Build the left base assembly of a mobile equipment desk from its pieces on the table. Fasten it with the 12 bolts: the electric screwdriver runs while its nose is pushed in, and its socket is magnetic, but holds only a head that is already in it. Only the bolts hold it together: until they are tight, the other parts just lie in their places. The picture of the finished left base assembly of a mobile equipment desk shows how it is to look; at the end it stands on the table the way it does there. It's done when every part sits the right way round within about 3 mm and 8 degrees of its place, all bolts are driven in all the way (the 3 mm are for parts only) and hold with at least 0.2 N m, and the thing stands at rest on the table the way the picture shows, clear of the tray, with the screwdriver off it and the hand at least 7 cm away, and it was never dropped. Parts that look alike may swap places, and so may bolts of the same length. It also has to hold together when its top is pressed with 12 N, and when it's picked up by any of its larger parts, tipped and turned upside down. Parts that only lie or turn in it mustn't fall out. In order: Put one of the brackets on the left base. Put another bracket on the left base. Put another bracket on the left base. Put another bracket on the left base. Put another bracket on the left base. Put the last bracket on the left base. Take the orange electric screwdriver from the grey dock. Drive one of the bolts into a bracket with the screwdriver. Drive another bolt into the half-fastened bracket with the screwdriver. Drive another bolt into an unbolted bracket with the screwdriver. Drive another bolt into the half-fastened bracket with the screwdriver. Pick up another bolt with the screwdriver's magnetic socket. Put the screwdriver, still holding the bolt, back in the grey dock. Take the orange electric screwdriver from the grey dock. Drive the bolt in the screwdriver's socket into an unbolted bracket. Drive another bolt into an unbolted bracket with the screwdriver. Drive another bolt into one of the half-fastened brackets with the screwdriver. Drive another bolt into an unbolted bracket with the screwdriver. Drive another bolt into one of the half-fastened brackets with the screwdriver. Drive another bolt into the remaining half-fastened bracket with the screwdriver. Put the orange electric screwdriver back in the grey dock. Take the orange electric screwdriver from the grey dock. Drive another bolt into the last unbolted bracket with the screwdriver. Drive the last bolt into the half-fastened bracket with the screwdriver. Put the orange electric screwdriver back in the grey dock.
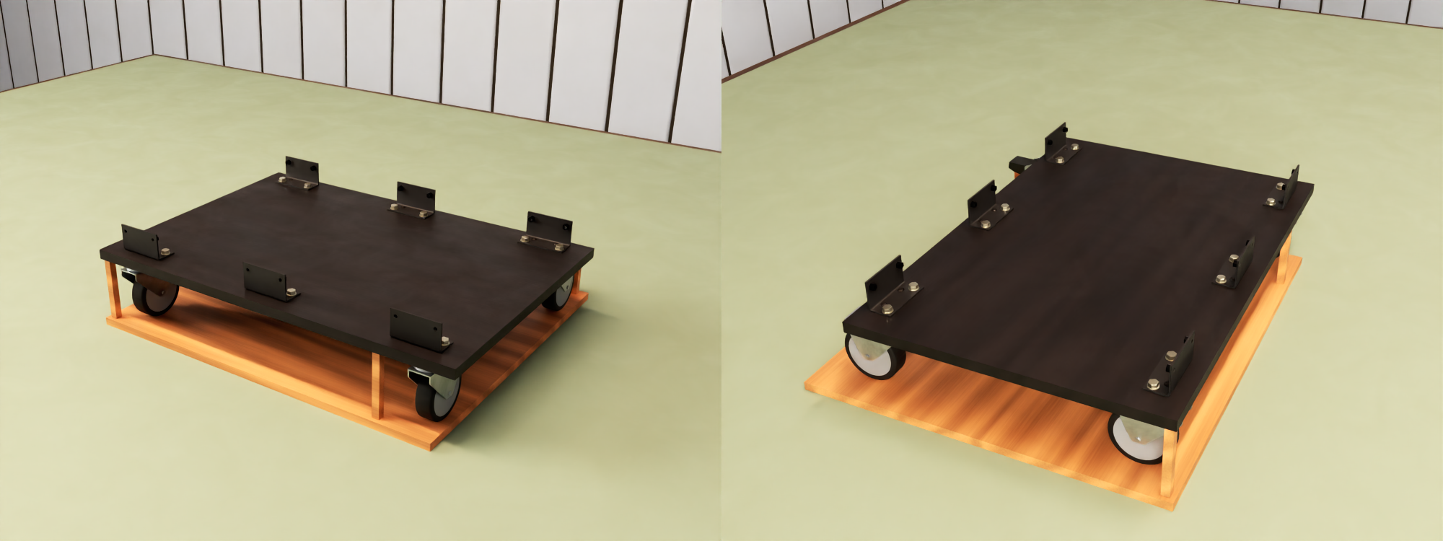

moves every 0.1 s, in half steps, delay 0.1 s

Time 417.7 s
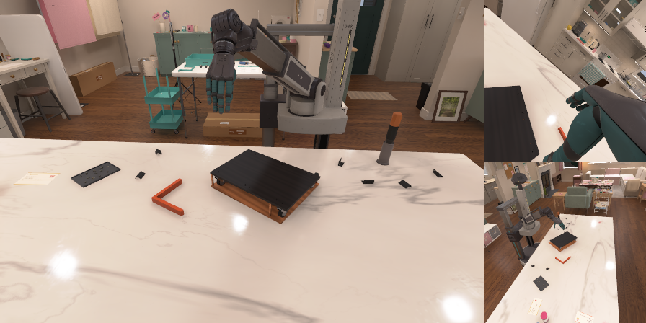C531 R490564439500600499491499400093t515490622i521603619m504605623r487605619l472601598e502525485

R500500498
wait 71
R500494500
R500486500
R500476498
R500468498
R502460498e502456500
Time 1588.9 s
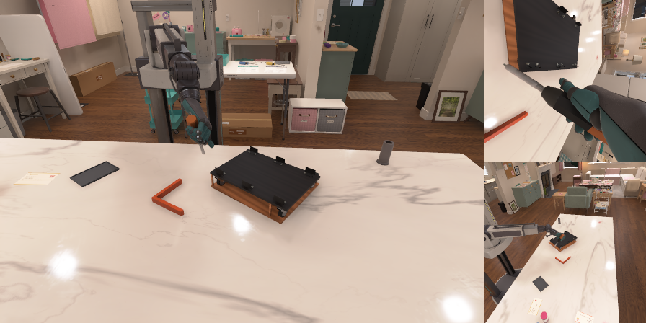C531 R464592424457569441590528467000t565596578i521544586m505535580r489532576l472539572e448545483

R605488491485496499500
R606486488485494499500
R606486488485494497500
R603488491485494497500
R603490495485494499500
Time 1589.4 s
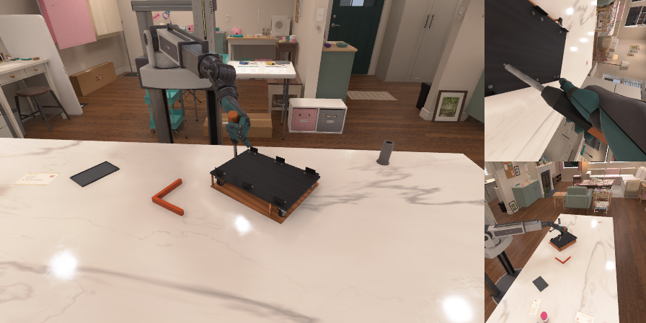C531 R493588421460560431591523467000t565596578i521544586m505535580r489532576l472539572e472546484

R606490496484494500500
R606488498483494498500
R607486500483494498500
R607486500481494498500
R603488501479494499500
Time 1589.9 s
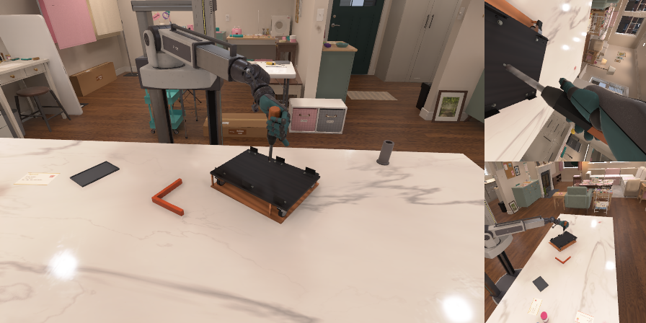C531 R523585420463548420593518468000t565596578i521544586m505535580r489532575l472539572e496550486

R601492504479494499500
R596494507479494499500
R586498507477492499500
R571500504481492498500
R551504501487496497500
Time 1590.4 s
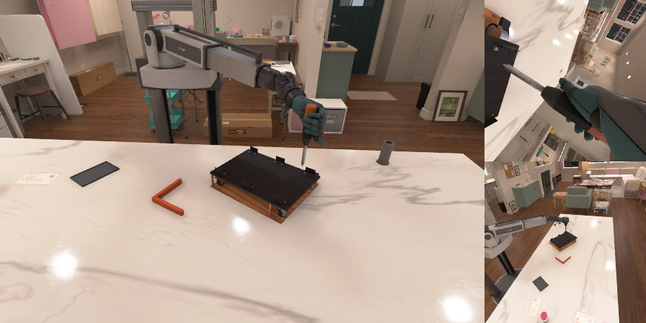C531 R550583421468531410595511470000t565596578i521544586m505535580r489532575l472539572e518557490

R534506498493498497500
R520506498
R508502498
hold
hold
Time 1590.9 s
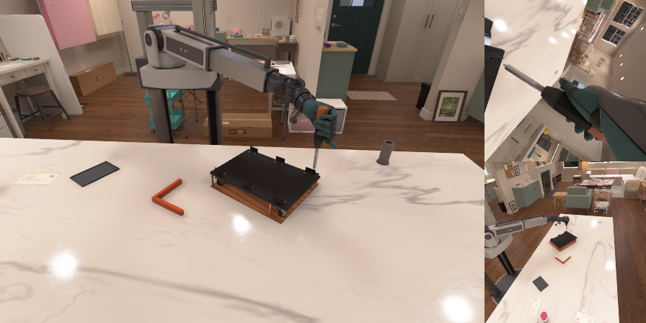C531 R557584421470527408595508471000t565596578i521544586m505535580r489532575l472539572e526561491

hold
hold
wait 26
R498500498
R496504499
R493506497
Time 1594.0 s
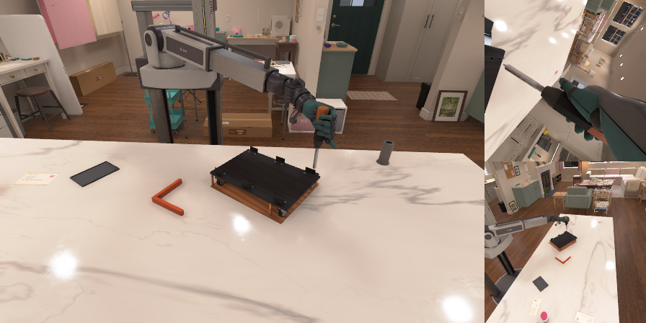C531 R557585421470527408595508471000t565596578i521544586m505535580r489532575l472539572e526561491

R495508497
R498510498
R500510498
R500508498
R497508497
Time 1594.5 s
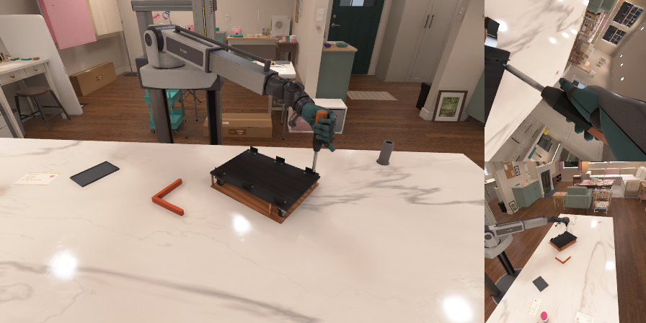C531 R557588421470527408595508471000t565596578i521544586m505535580r489532575l472539572e526564490

R498508498
R498508498
R498508498
R496508499
R494508499
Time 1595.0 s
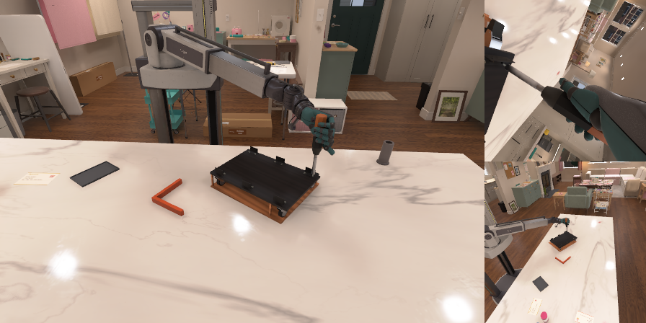C531 R556590420470527408595508471000t565596578i521544586m505535580r489532575l472539572e526566490

R497504503
hold
R500502498
R500504492
R502504489
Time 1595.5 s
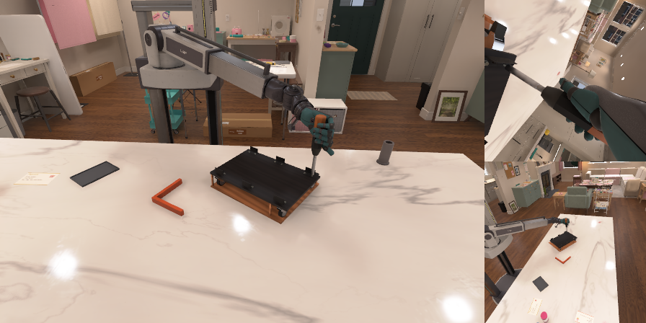C531 R556591421470527409595508471000t565596578i521543586m505535580r489532575l472539572e525567490

R503502493
R502502500
R499502506
R495502507500500500500
R491502504
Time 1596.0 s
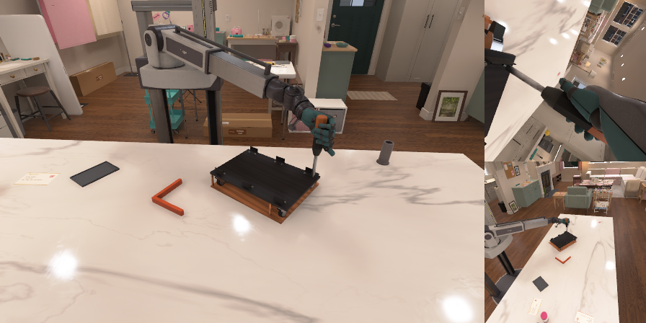C531 R557591421470528409595509471000t565596579i521543586m505535580r489532575l472539572e526567490

R487502499
R491500496
R496498493
R502498489
R505498493
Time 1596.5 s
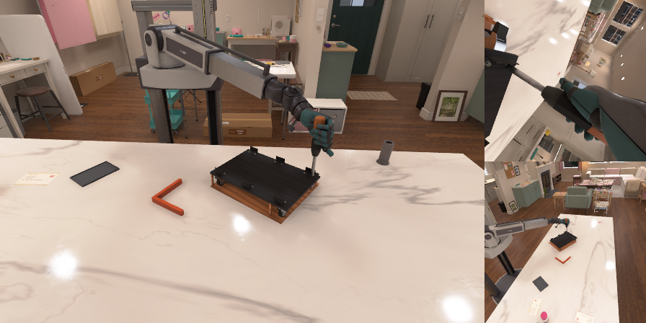C531 R556592420470528409595508471000t565596578i521543586m505535580r489532575l472539572e525567490

R504498499
R501500504
R495500505
R491498506
R494498501
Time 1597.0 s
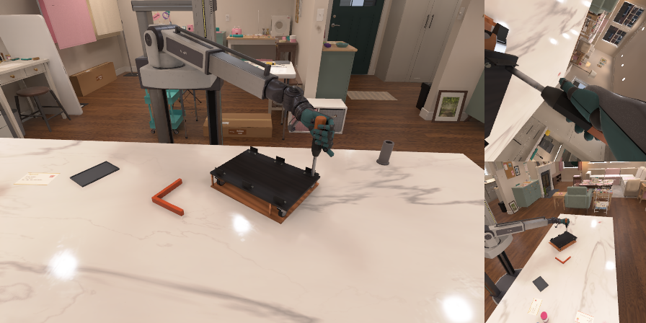C531 R556592421470527409595509471000t565596578i521544586m505535580r489532575l472539572e525567490

R499500496
R501502494
R499504496
R497504497
R497506497
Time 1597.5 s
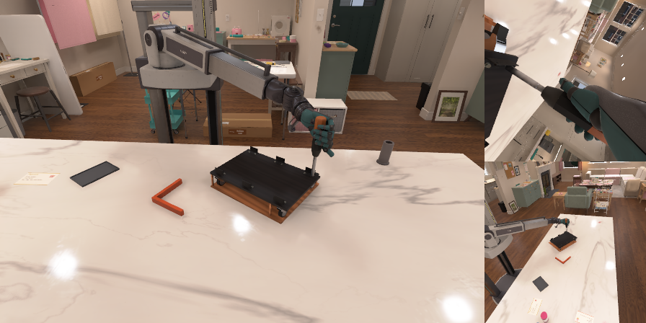C531 R556592421470528409595509471000t565596578i521544586m505535580r489532575l472539572e525567490

R498508498
R498508498
R498508498
R498508498
hold
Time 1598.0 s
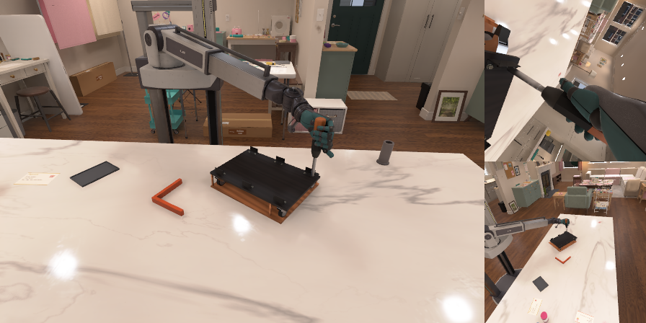C531 R556593421470528409595509471000t565596578i521544586m505535580r489532575l472539572e525568490

hold
hold
R498506498
hold
hold
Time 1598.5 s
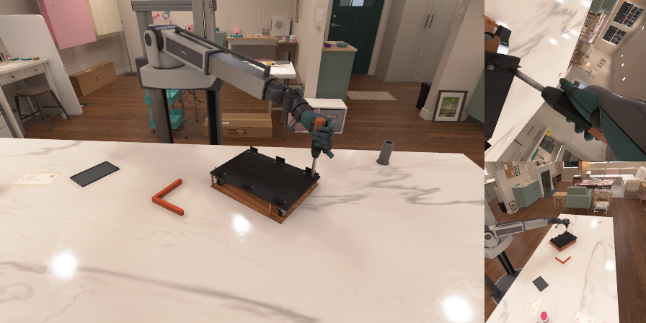C531 R556593421470528409595509471000t565596578i521544586m505535580r489532575l472539572e525568490

hold
R498506498
hold
R498506498
R500506498
